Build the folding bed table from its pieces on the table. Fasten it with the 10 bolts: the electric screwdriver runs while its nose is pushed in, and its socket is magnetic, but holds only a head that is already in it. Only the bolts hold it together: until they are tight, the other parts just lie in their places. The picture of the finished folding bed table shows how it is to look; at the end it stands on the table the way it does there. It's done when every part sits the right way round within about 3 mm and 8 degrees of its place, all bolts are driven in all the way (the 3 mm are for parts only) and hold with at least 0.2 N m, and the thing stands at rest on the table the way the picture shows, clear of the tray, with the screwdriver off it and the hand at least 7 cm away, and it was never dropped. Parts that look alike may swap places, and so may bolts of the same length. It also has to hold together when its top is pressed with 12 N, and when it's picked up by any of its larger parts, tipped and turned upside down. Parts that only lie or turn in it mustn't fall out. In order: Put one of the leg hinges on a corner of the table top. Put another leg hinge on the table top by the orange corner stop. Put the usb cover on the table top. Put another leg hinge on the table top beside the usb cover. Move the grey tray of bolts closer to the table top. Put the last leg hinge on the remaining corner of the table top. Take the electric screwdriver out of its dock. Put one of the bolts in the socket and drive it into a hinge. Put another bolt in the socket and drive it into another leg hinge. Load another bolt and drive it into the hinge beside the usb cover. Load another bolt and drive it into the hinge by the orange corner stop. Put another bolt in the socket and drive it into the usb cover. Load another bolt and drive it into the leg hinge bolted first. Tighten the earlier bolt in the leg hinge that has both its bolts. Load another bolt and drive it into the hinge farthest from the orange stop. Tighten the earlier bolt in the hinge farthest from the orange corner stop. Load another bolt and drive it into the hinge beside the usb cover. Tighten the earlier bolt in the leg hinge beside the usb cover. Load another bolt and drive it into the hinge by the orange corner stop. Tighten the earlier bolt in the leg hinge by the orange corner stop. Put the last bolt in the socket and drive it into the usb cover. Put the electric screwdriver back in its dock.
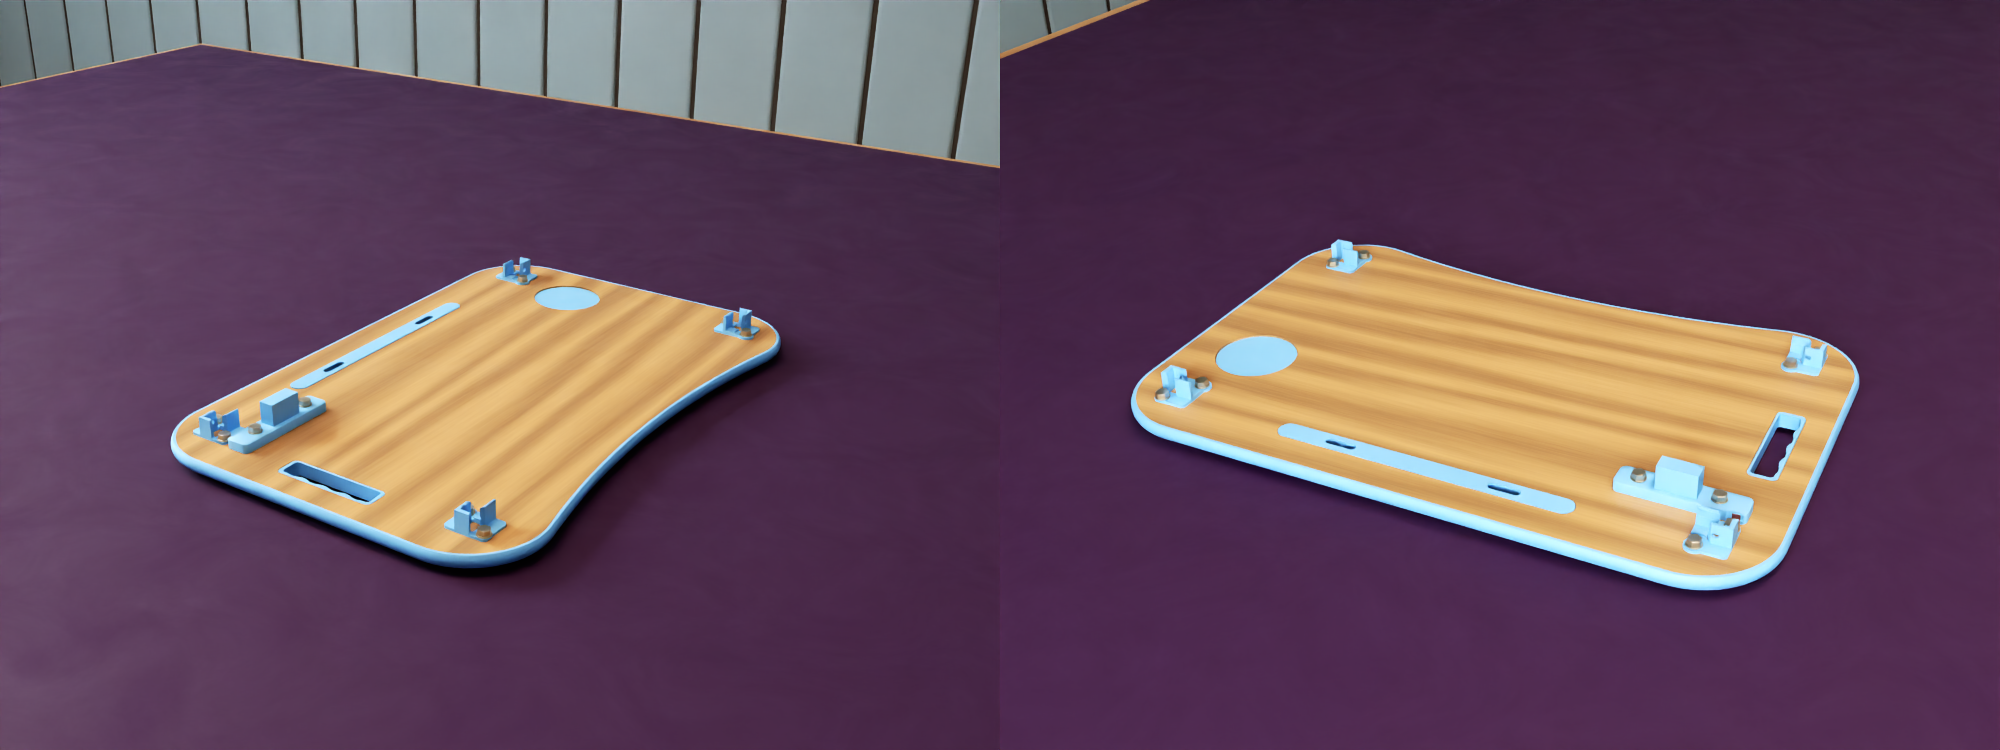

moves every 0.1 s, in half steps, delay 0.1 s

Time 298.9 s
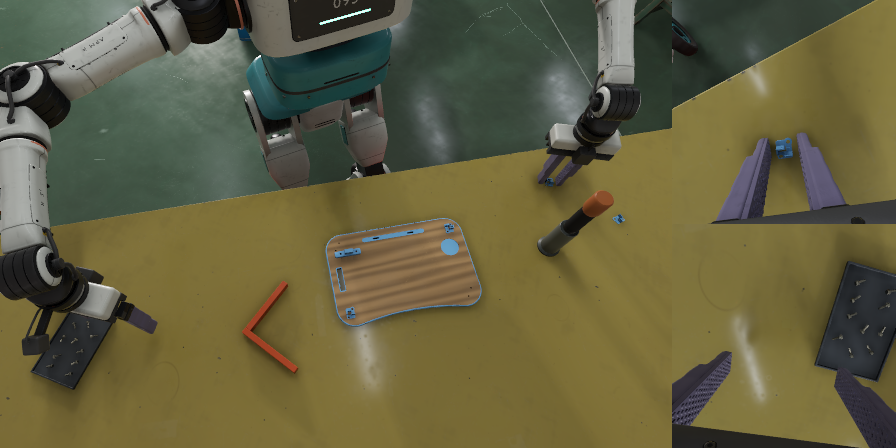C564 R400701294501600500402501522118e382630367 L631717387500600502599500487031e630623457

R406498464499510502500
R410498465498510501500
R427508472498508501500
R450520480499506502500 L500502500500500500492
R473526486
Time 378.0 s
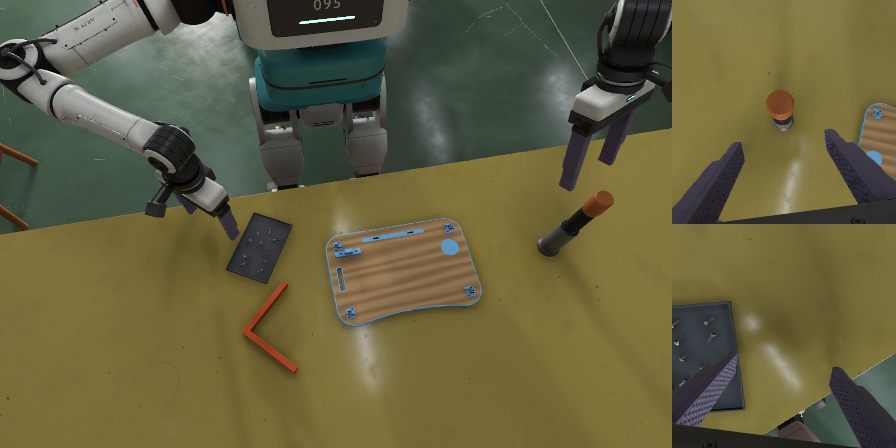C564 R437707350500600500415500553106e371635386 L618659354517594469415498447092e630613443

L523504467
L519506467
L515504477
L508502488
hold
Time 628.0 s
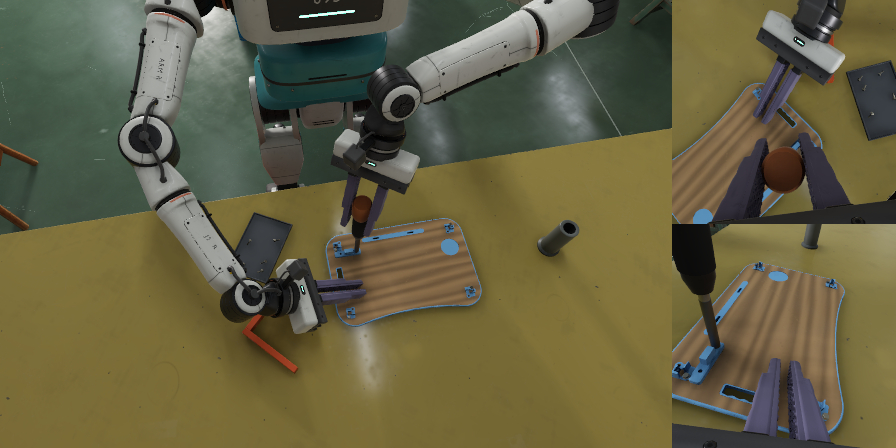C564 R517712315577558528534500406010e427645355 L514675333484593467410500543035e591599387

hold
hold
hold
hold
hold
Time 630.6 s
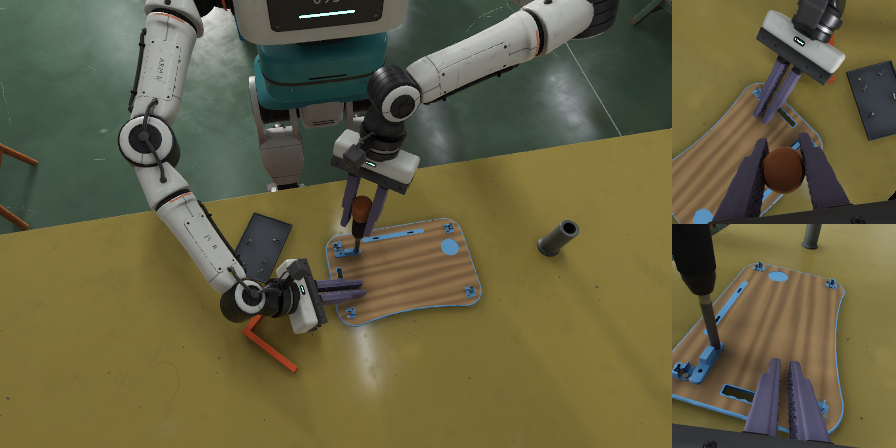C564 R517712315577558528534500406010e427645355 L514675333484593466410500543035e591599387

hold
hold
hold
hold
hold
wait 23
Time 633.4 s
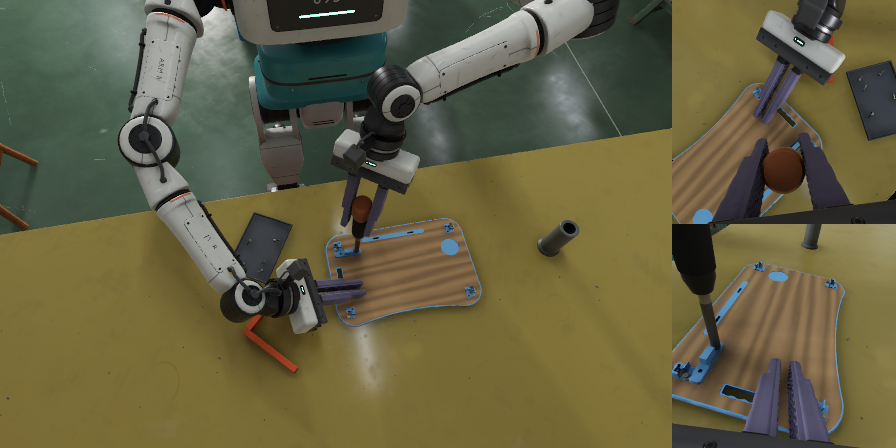C564 R517712315577558528534500406010e427645355 L514675333484593467410500543035e591599387

hold
hold
hold
hold
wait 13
L500500500
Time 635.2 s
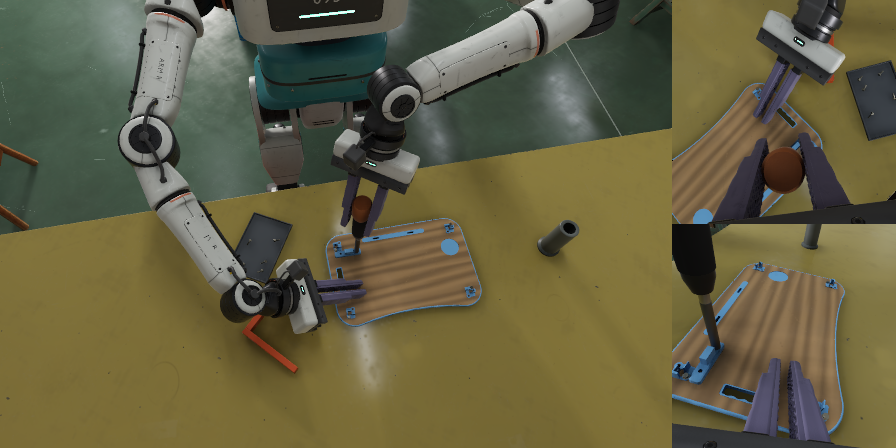C564 R517712315577558528534500406010e427645355 L514675333484593467410500543035e591599387

L500496498
L500492498
L500484500
L500472500
L500464500
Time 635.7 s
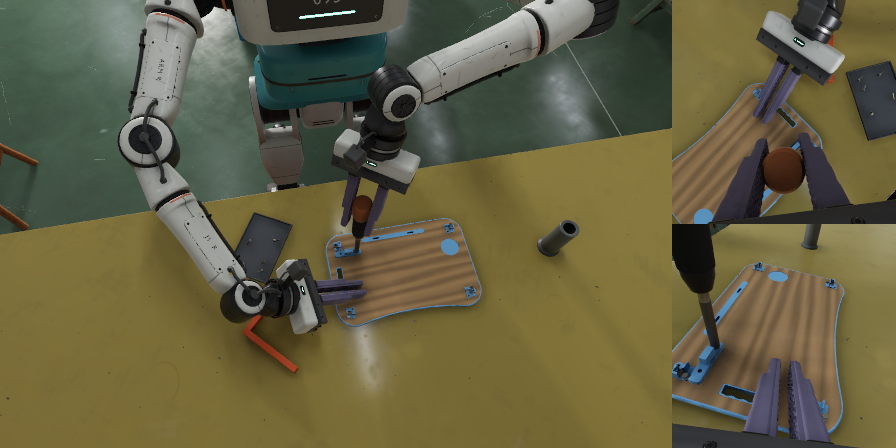C564 R518712315577558528534500406010e427645355 L514674333484593467410500543035e591598387

L494456500e494476508
L486446501
R498500502 L472440507
R498492502 L460438510
R496480502498498502500e490476496 L454442510
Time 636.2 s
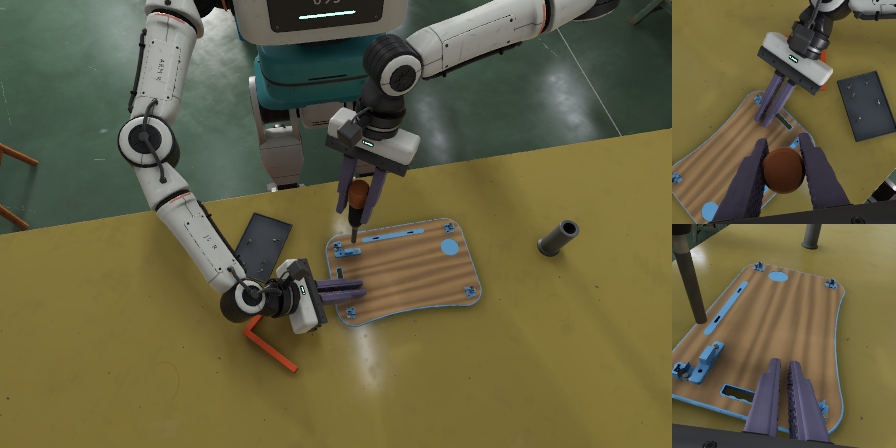C564 R517712315576558528534500406010e426645355 L511661334484593467410500543035e588592388

R490470504496498504503 L452448510
R476470511488494508503 L462464509
R455476518479488513503 L476478505
R435484523471482521503 L490490502
R419496531463476527497 L498494500
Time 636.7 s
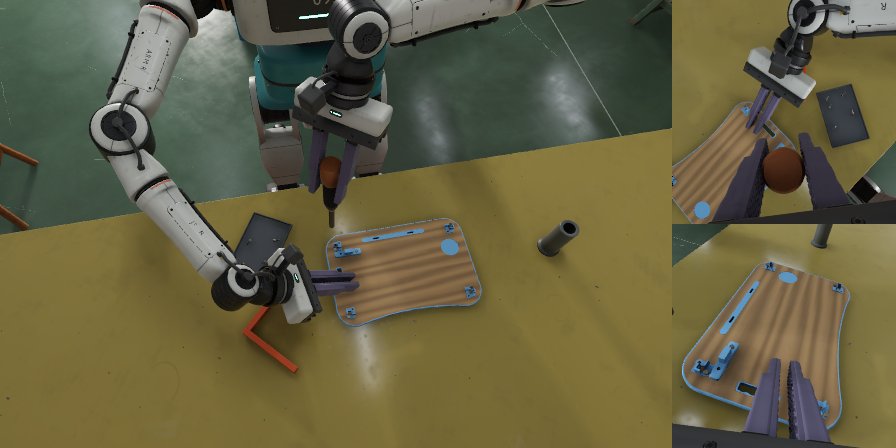C564 R512705318571565526539494408012e418635354 L500650336485593467410500543035e579587387

R409502536461472530500
R404502538463468533500
R404502538467466535505e461430521
R405502536469466537500
R403502534471464537500
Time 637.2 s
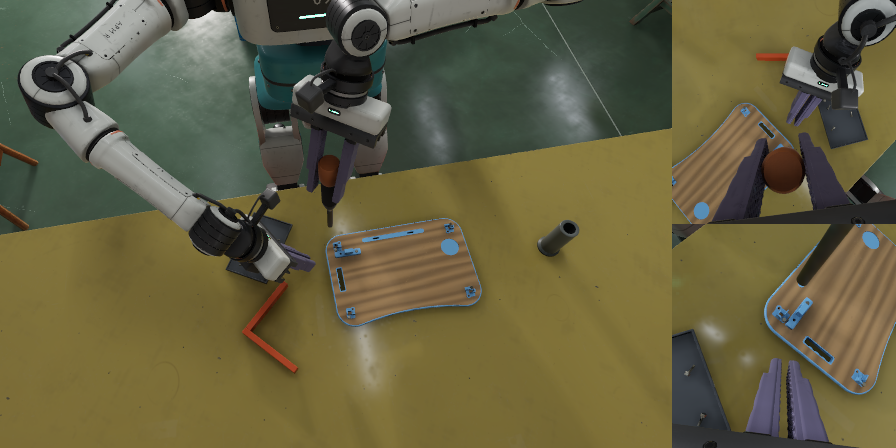C564 R488705327544589513565479427008e402617359 L500649336484593467410500543035e579586387

R403502536474462539500e473464523
R405502536478464539500e471484521
R411504533481466537500e473494519
R429508525485472531500
R447518518491480526500e494508504
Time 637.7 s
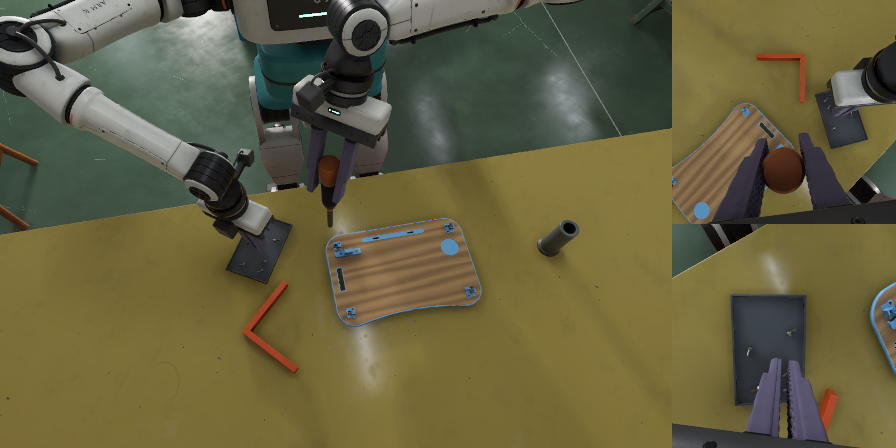C564 R463705337510599499590490458008e393608366 L500649336484593467410500543035e579586387

R470524509495488516500e496524498 Le498496502
R486528505
R496522502
R500516500
hold
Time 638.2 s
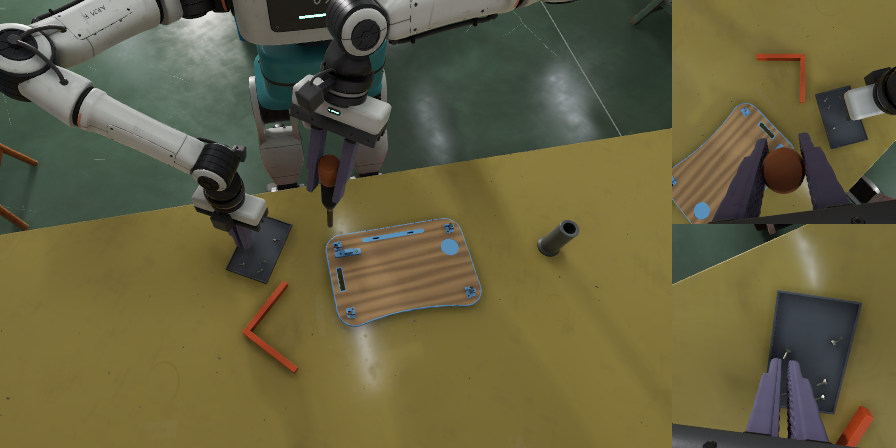C564 R455711340499600494595500467008e392612366 L500649336484593467410500543035e579586388

hold
hold
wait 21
R500502500
R500508502500510500500
R500514502500520500500
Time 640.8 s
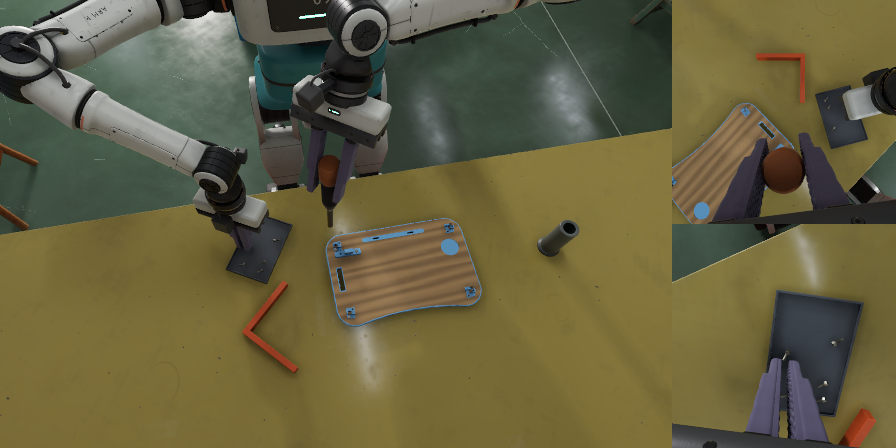C564 R455712340498600494594500466008e392612366 L500649336484593467410500543035e579586388

R500514502500514500500
R500512500
R500508498
R500506500
hold
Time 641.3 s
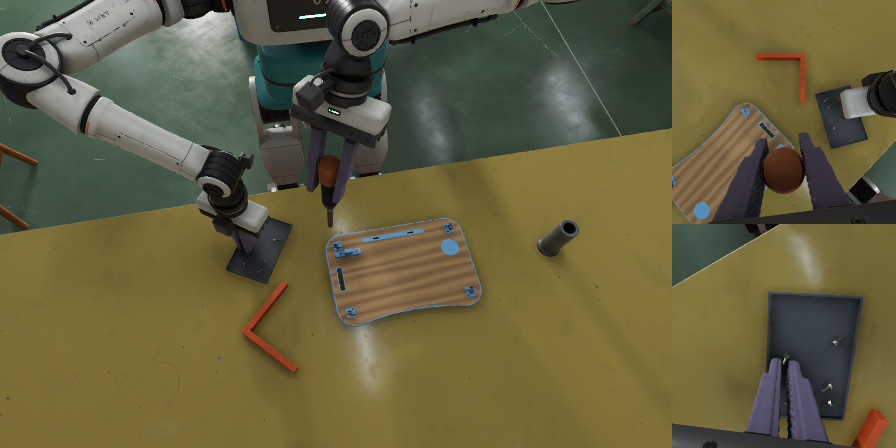C564 R455715340498600495591500459008e393614365 L500649336484593467410500543035e579586388

hold
R500500500500502500493
hold
hold
hold
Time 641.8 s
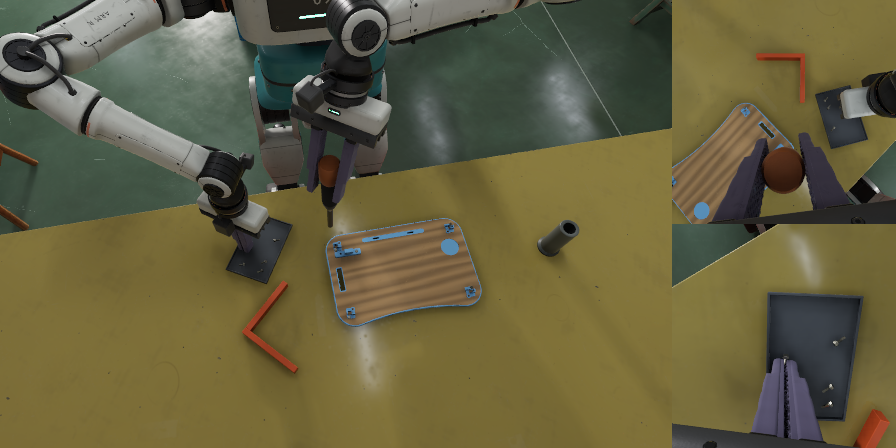C564 R455715340498600495591500458002e393614365 L500649336484593467410500543035e579586388

hold
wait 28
R500498500
R500492500
R504484500500502498500
R512478500504504490500
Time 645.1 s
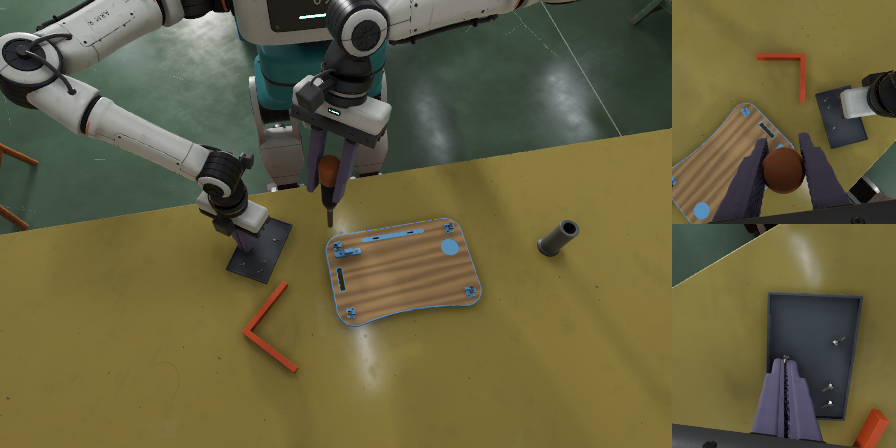C564 R455715340498600495591500458002e393614365 L500649336484593467410500543035e579586388

R524476499509512478500
R538480497517522465500
R552484500526526455500
R562488498530530445500
R566488497536534443500
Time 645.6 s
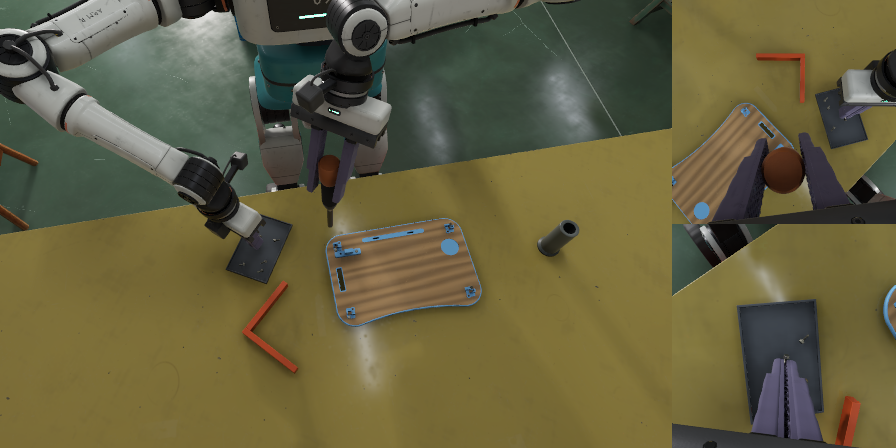C564 R463709340522597506582485444002e387617369 L500649336484593467410500543035e579586388

R566486497540534444500
R564482496544530444500
R562480496548526446500
R564480494550524448500
R562480494552520450500e535570487
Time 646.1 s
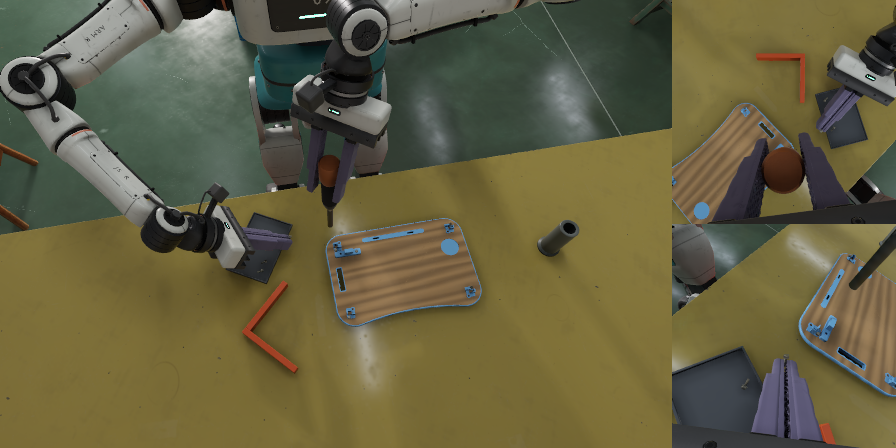C564 R480705338571566526550479416002e384633371 L500649336484593467410500543035e579586388

R558480498548514456500
R554482502537510465500
R550486508525506477500
R544490510512504488500
R534496511
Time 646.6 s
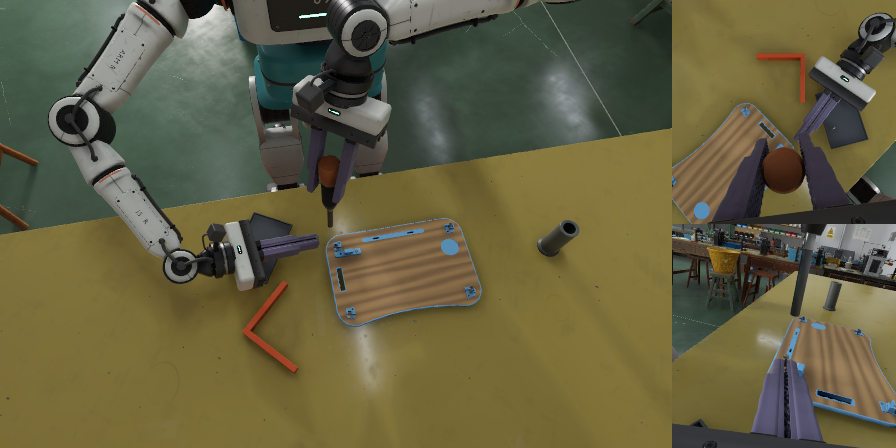C564 R495701338591525534535499406002e394649368 L500649336484593467410500543035e579586388

R522498509502500500500
R512498506
hold
hold
hold
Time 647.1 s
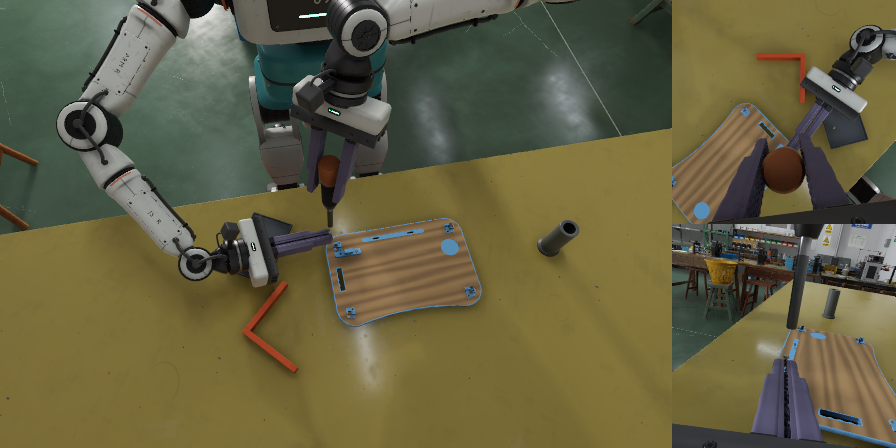C564 R501700340591523534535501406002e396650368 L500649336484593467410500543035e579586388

hold
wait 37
L498502500500508500500
L496510502500524500500
L496518502500534500500
L496522504500540500500
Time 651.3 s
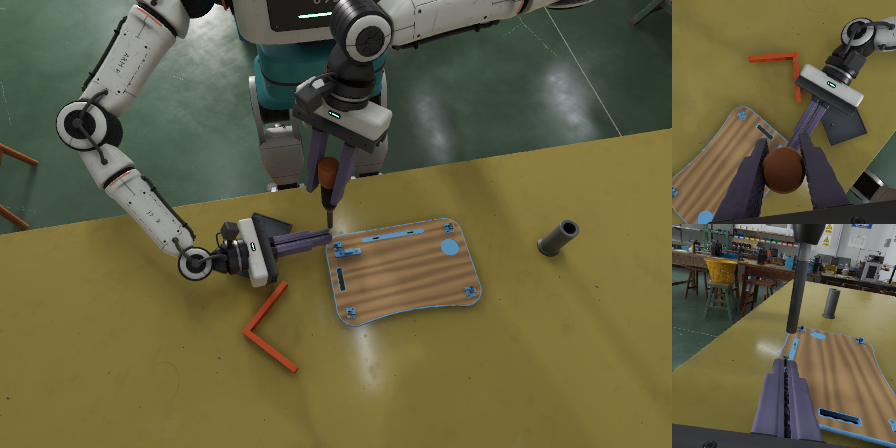C564 R501700340591523534535501406002e395650368 L500651336481593469415500553035e580587387

L496522504500536500500
L498518504500528500500
L498512502500518500500
R500498500 L498508502500508500500
L498504500
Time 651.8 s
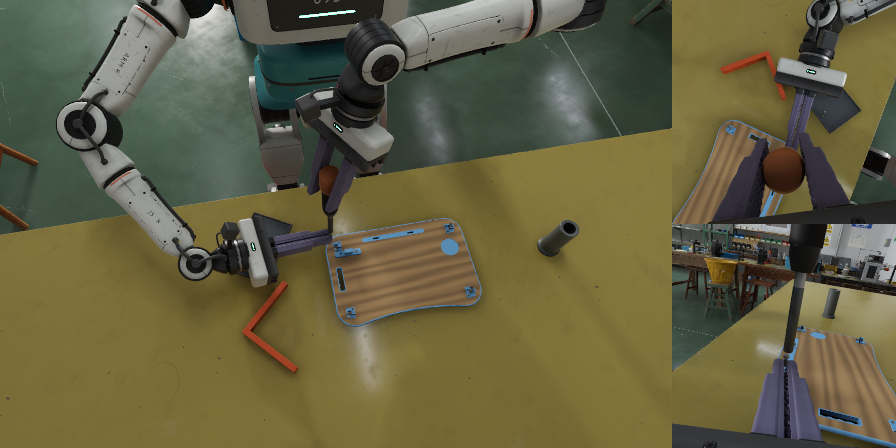C564 R501700340591523534535501406002e395650368 L499656336473593475432500573035e584595385

L500504500
hold
L500502500500498500500
L502500500500490500500
L502500498500478500500
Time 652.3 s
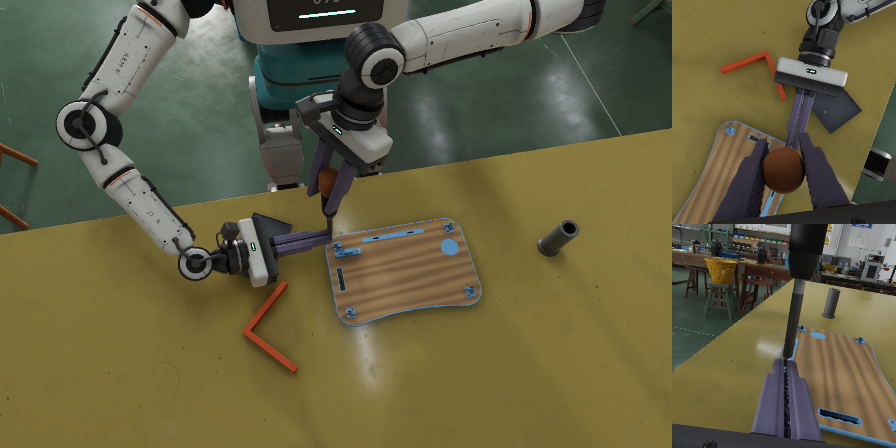C564 R501700340591523534535501406002e395650368 L498657336473593474431500572035e584595385

L504500498500468500500
L504502498500464500500e484476505
L504502498500462500500
L504500498500462500500
L504500498500464500500
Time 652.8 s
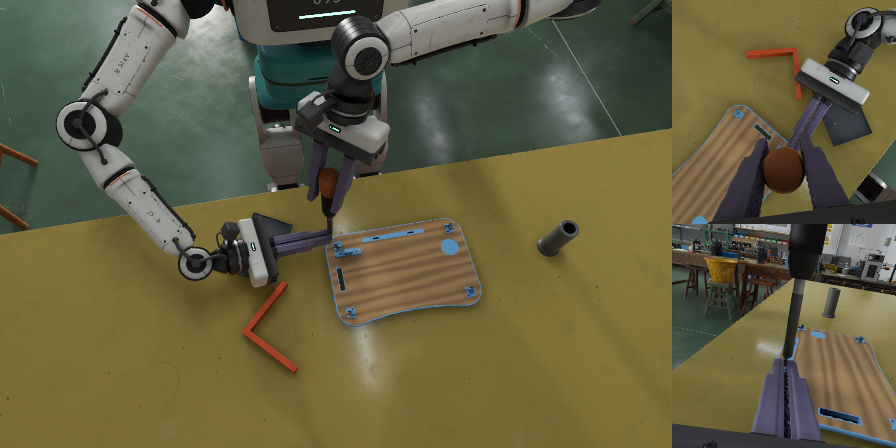C564 R501700340591523534535501406002e395650368 L500657336483593467412500547035e581590386

R500498500500500498500 L506502498500464500500
L506502498500462500500
L506500500500462500500
L506500500500462500500
L506500500500464500500
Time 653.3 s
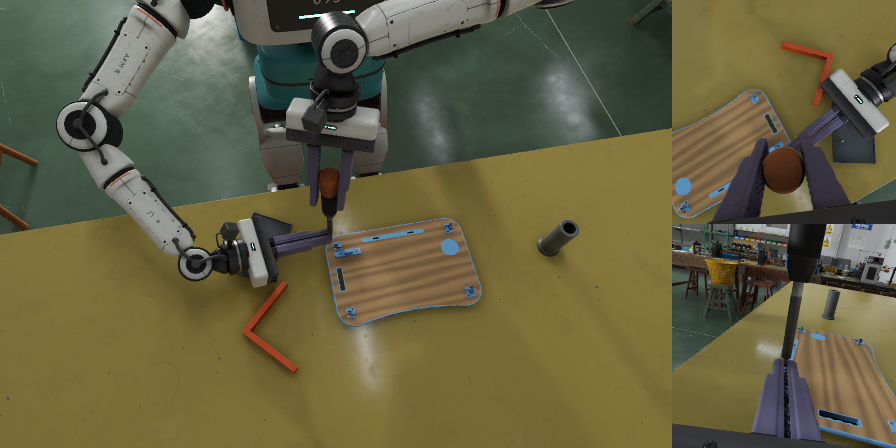C564 R501700340591522534535500406001e395650368 L502658335495593463401500513035e575586386

R500500500 L504498500500464500500
L504498500500462500500e470482503
L504498500500462500500
L506498502500464500500
L506498502500464500500
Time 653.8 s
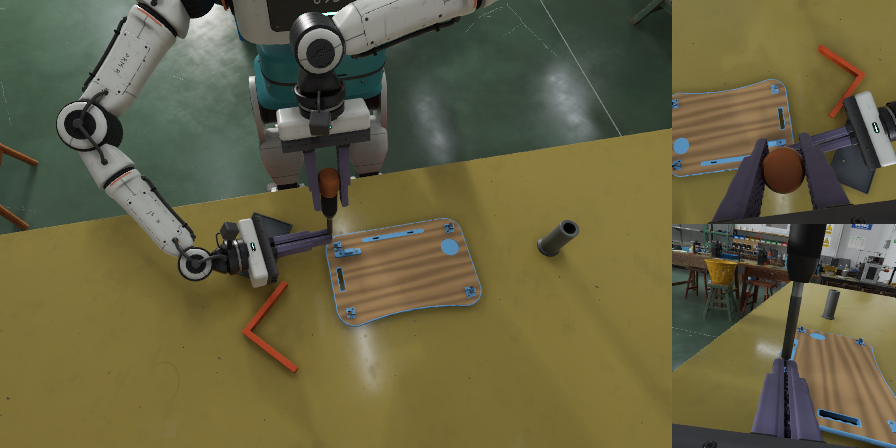C564 R501700340591522534535500406002e396650368 L503658336508593464402500478035e567582386

L506498502500462500500
L502498502500476500500
L498500500500504500500
L498500500500526500500
L496500500500534502500
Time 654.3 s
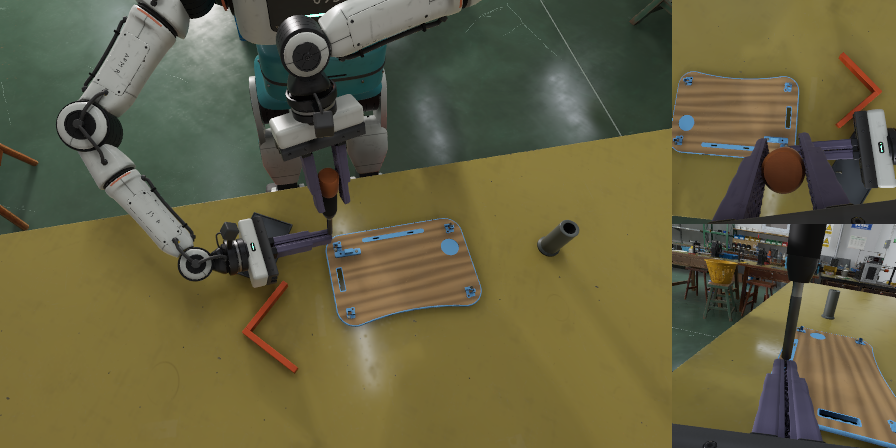C564 R501700340591522534535500406001e396650368 L504658336514593466407500463035e562582386

L496500500500532500500
L494500500500532500500
L496500500500526500500
hold
L498498500500504500500
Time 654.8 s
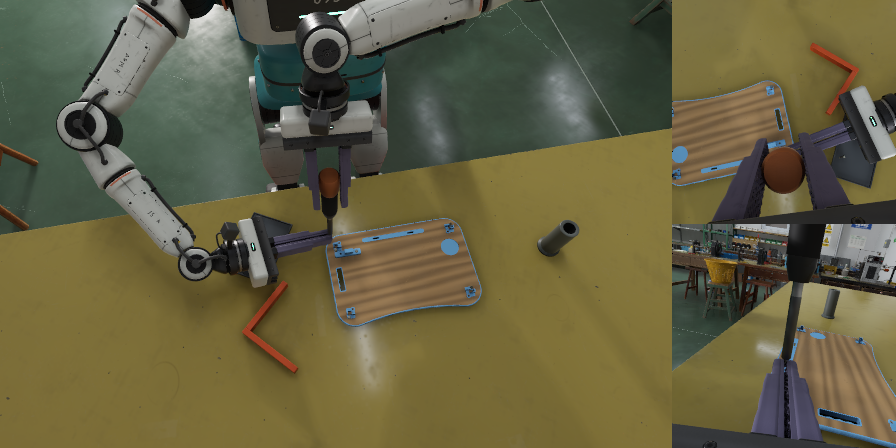C564 R501700340591523534535501406002e395650368 L503658336504593463401500490035e569584386

hold
hold
L500500500
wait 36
R500500500500500500514
R500500500500500500508
hold
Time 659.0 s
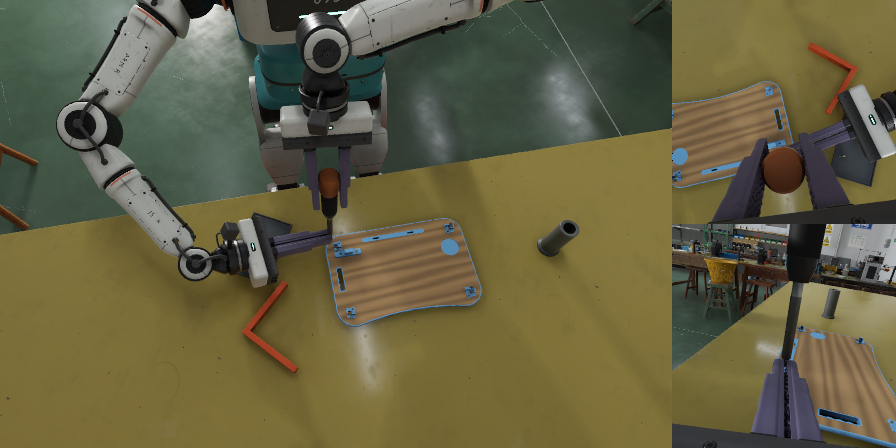C564 R501700340591523534535501406002e396650368 L503658336504593463400500490035e569584386

hold
L500494500
R500502502 L500490500
R504504500 L502484500
R514506497498500504500 L506478498
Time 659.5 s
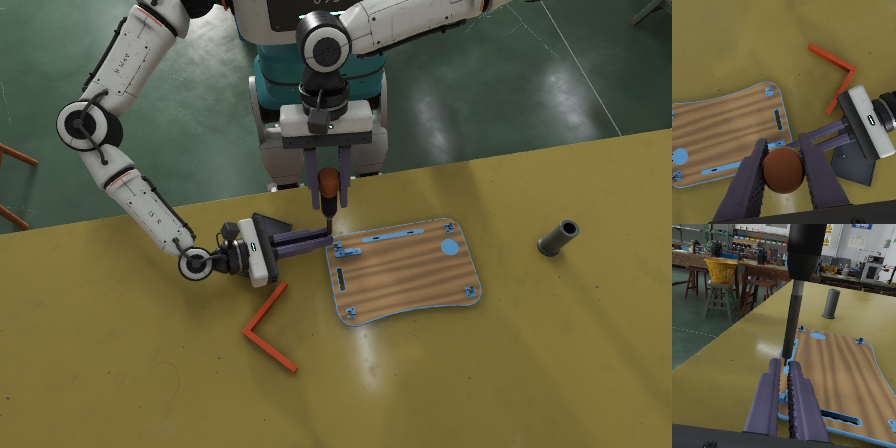C564 R501700340591523534535501406010e396650368 L503657335504593463400500490035e569584386

R530508491498500506500 L520478493
R549508486498500510500 L539484485e528494511
R565508480495500514500 L559494478
R575506479493500516500e559482464 L579500473
R581508477493502516500 L589506469
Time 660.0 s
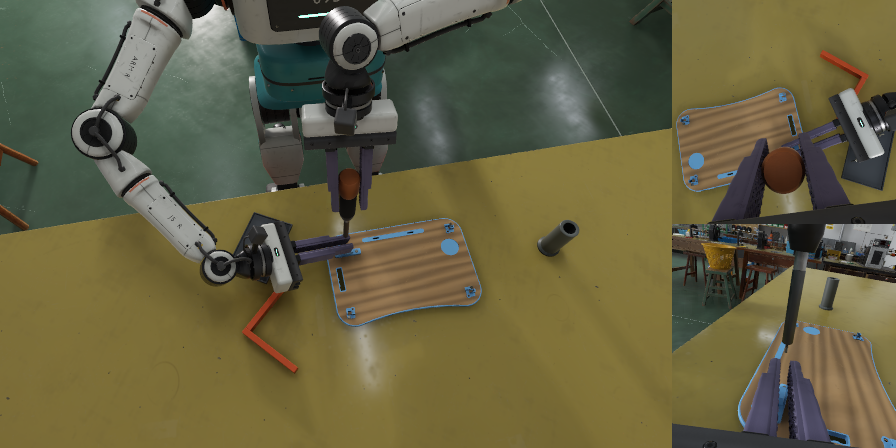C564 R513702336589531533535501406010e403650363 L513654332503593463400500490035e575583388

R583508475493502516500 L591508466
R583508475493500516500 L591508466
R581508475493500516500 L591506466
R581506477493502516500 L593506468e547516522
R579506477493502516500 L591506468500502498500
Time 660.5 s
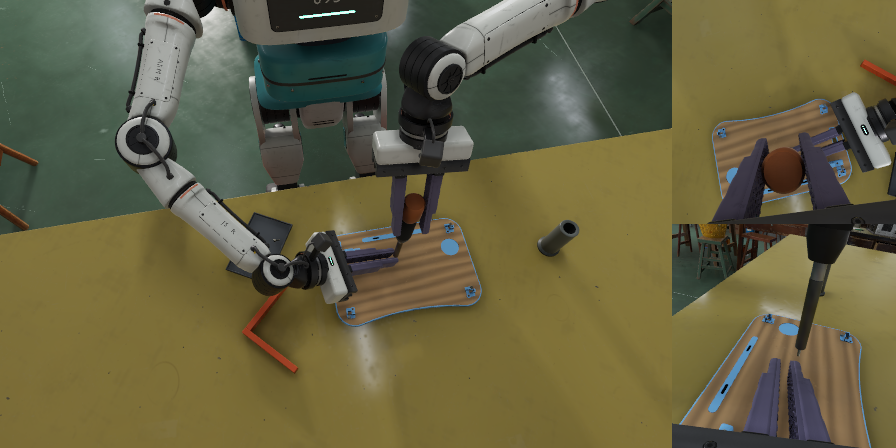C564 R536704330583546531535500406010e425646355 L538656322503593463400500491035e592589393

R575506477493502516500 L589504467
R571510477493500514500 L591506468
R559514480496500512500 L591506468
R543520486498502508500 L587508467500500500500
R524522491498502504500 L575514473
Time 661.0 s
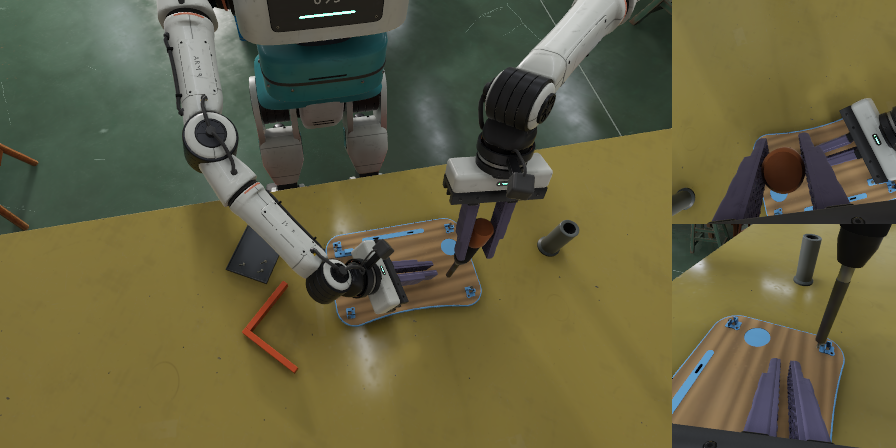C564 R555707324577557529535501406010e452643356 L563658313503593463400500492035e603595398

R510522496 L559520478e516514507
R502518498 L539528485
R500514500 L518532493
R500510500 L508530500
R500506498 L502518502
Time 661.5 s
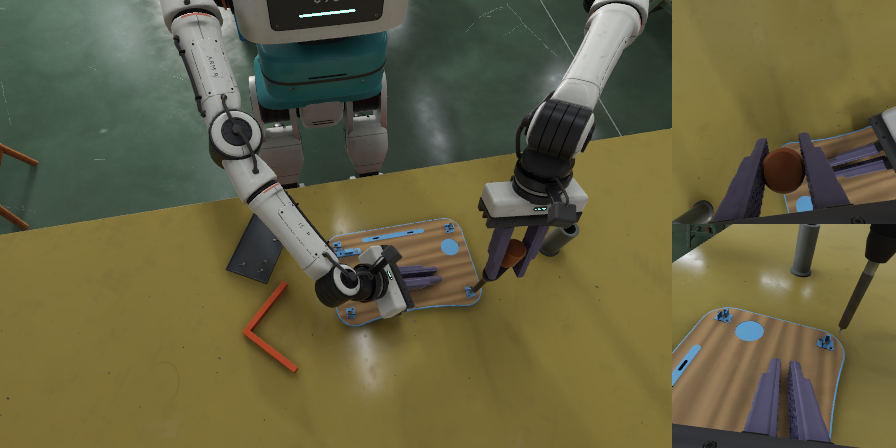C564 R557712323576558529535501406010e461647360 L575666309503593463400500492035e607600399

R500506500 L498508502
L498502500
hold
hold
hold
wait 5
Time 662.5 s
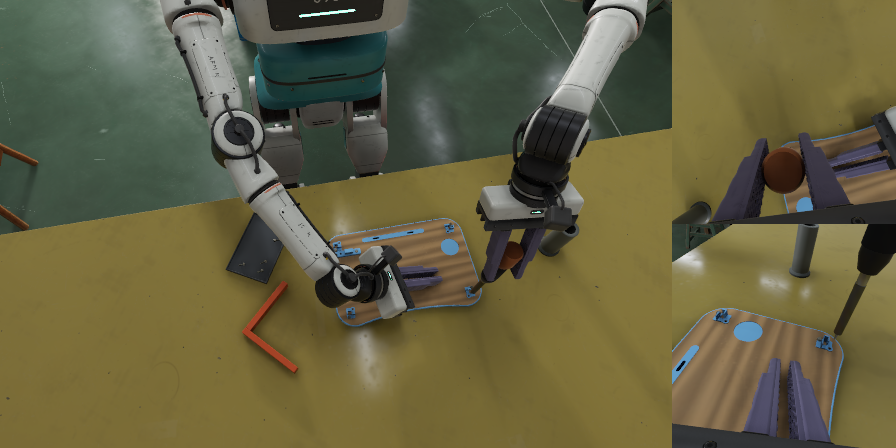C564 R557712323577557528534500406010e462647360 L575668309503593463400500492035e608601399

hold
hold
hold
hold
hold
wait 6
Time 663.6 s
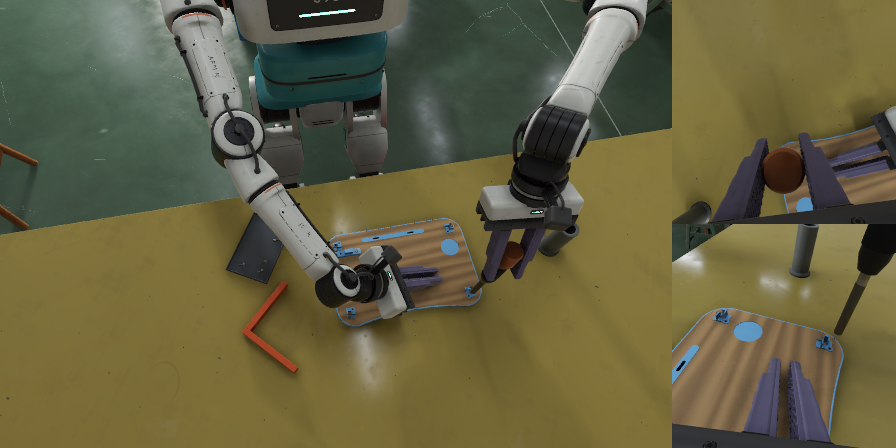C564 R557712323577557528534500406010e462647360 L575668309503593463400500492035e608601399

hold
hold
hold
hold
hold
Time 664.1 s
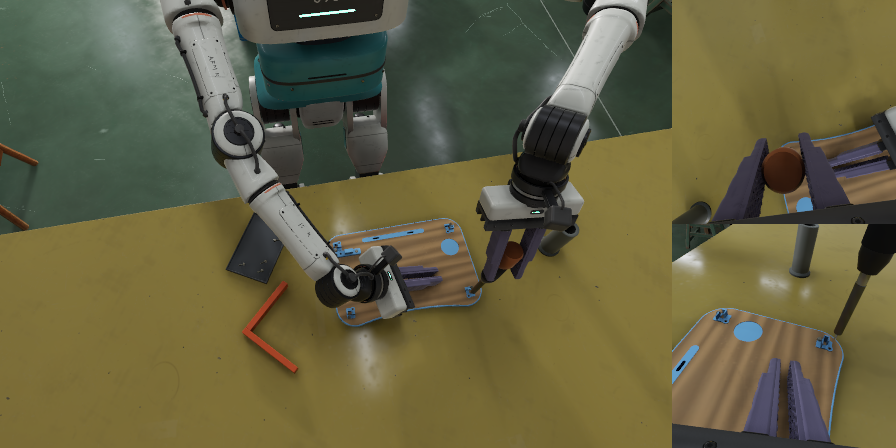C564 R557712323577557528534500406010e462647360 L575668309503593463400500492035e608601399

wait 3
L500500500
L500506500
L500514500
L500516500
L500514500
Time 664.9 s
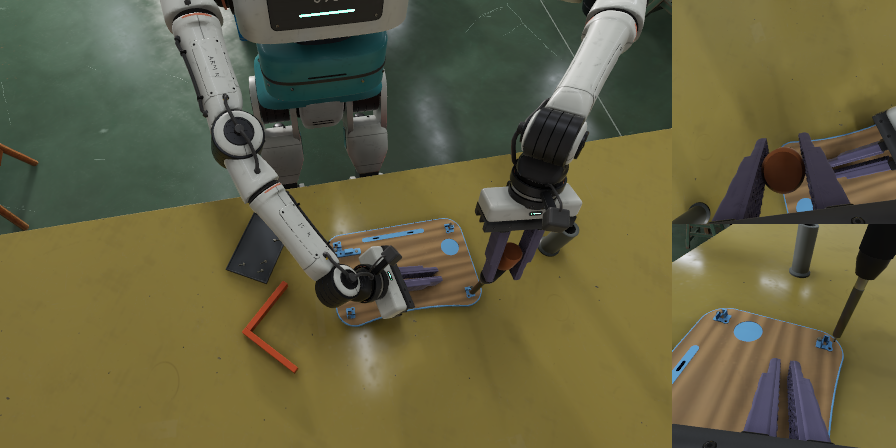C564 R557712323577557528534500406010e462647360 L575670309503593463400500492035e608602399

L502508500
L502506500
L500504500
L500504500
hold
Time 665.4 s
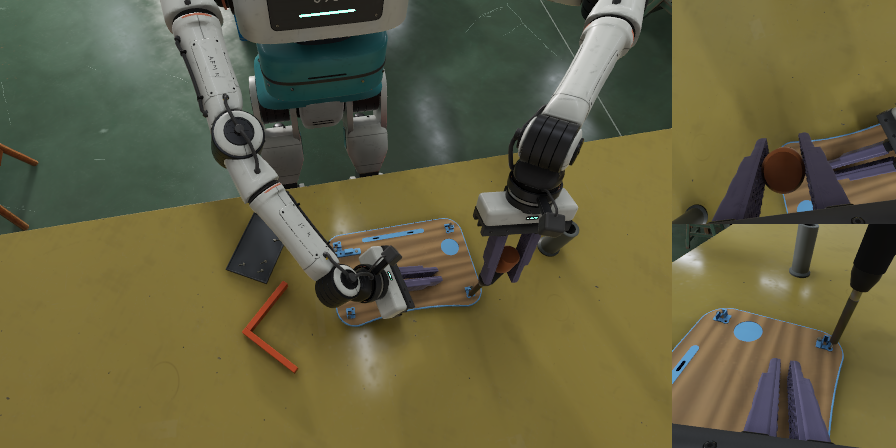C564 R557712323577557528534500406010e462647360 L575672309503593463400500492035e608603399

hold
hold
hold
hold
hold
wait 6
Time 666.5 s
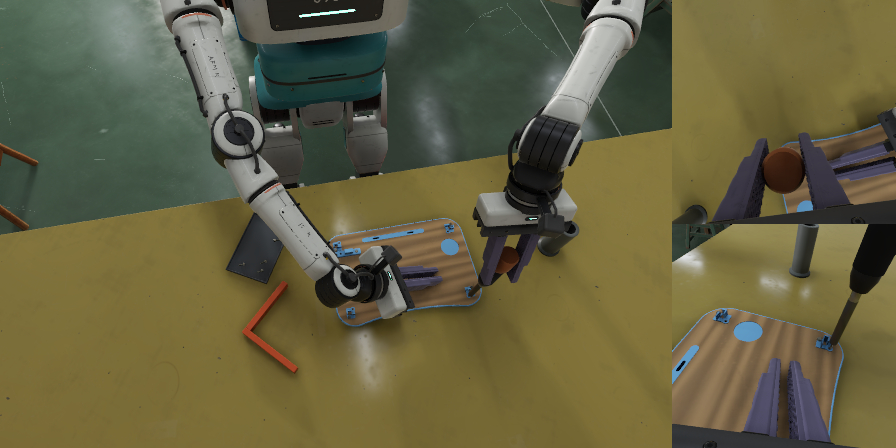C564 R557712323577557528534500406010e462647360 L575673309503593463400500492035e608603399

hold
hold
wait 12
L500500500
L500502502
L500502502
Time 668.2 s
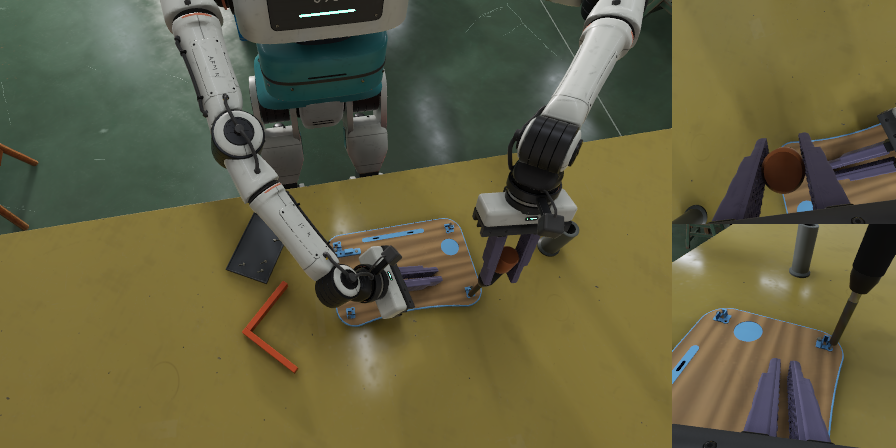C564 R557712323577557528534500406010e462647360 L575673309503593463400500492035e608603399

L500502500
L500504500
L500504500
L500504500
L500502500
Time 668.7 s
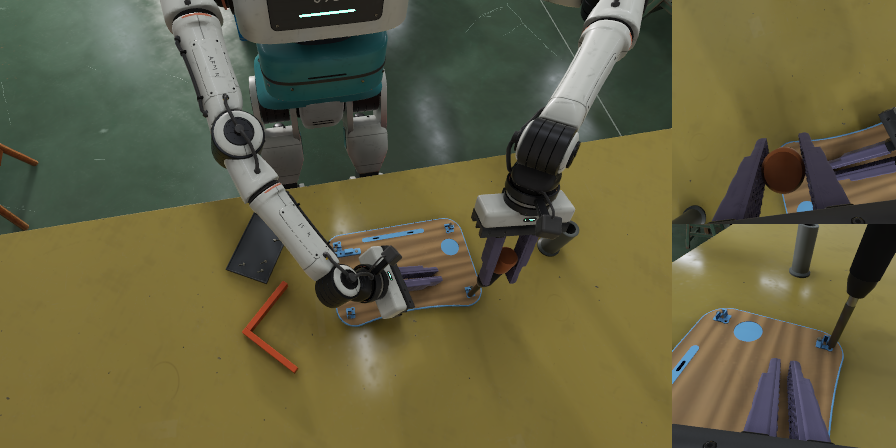C564 R557712323577557528534500406010e462647360 L575674309503593463400500492035e608604399

hold
hold
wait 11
L500500500
L500502500
L500506500
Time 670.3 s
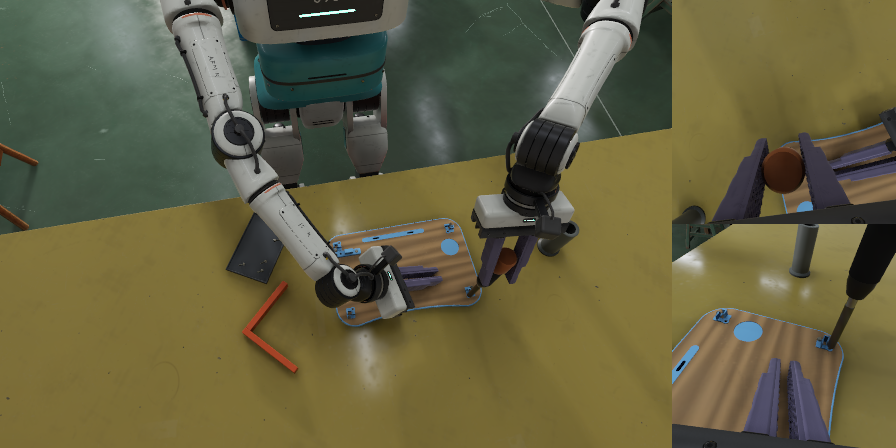C564 R557712323577557528534500406010e462647360 L575675309503593463400500492035e608604398

L500508500
L500510500
L500512500
hold
L502510500
L502510500
